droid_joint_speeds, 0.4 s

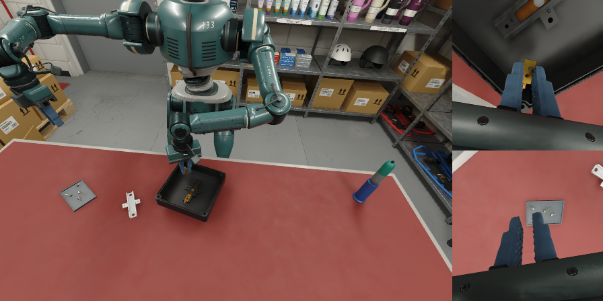R joints 102 77 -99 103 -80 88 -132, 415 -383 251, -1 14 -99, 37 92 13, 13. L joints 67 17 -88 92 -113 86 101, 420 16 75, 1 0 -100, 43 -90 0, 12. Torso joints 416. Base. Camera 899 171 677, -70 -2 -71, -8 100 5

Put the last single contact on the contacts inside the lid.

[-0.33, -0.06, 0.05, -0.18, 0.79, -0.52, 0.43, 0.84, 0.06, 0.20, 0.18, 0.24, 0.13, -0.17, -0.43, 1.00, 0.000, 0.000, 0.000, 0.000]
